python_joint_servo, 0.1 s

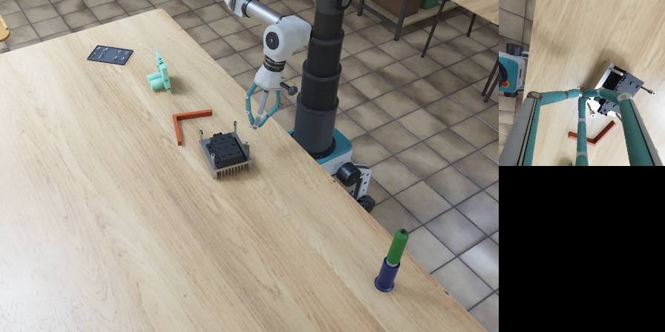R joints 53 -4 -95 94 41 -95 110, 426 207 96, 22 -5 -97, 95 -20 23, 6, tips 0 -11 199, 7 4 198, -7 4 198. Torso joints 483. Base. Camera 1088 1191 1141, -38 -58 -72, -84 54 1
arm.servo_j([0.932, -0.066, -1.660, 1.635, 0.715, -1.658, 1.923])
arm.gripper.move(0.006)
arm.move_thumb(0.000, -0.011, 0.199)
arm.move_index(0.007, 0.004, 0.198)
arm.move_middle(-0.007, 0.004, 0.198)
torso.move(0.483)
base.move(0.000, 0.000, 0.000)

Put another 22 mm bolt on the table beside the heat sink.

arm.servo_j([0.911, -0.080, -1.701, 1.572, 0.689, -1.588, 1.908])
arm.gripper.move(0.000)
arm.move_thumb(0.000, -0.009, 0.198)
arm.move_index(0.005, 0.002, 0.198)
arm.move_middle(-0.004, 0.002, 0.198)
